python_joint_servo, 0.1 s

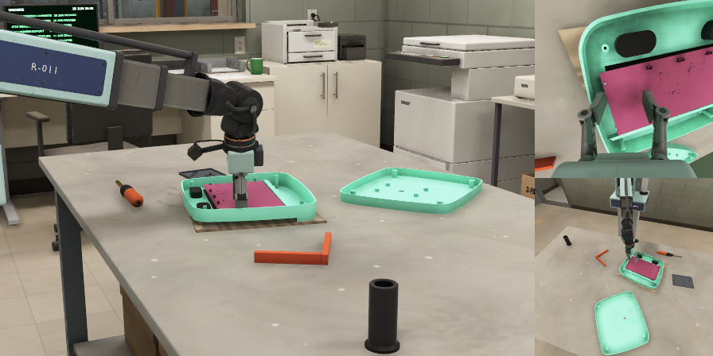R joints -17 77 81 81 12 -68 31, 646 229 42, 8 24 -97, 30 92 25, 59. Torso joints 675. Base. Camera 56 -1239 473, 40 89 -23, 91 -41 -1
arm.servo_j([-0.299, 1.339, 0.081, 0.081, 0.210, -1.195, 0.548])
arm.gripper.move(0.059)
torso.move(0.675)
base.move(0.000, 0.000, 0.000)

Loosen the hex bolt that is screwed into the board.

arm.servo_j([-0.287, 1.332, 0.079, 0.079, 0.247, -1.174, 0.522])
arm.gripper.move(0.060)
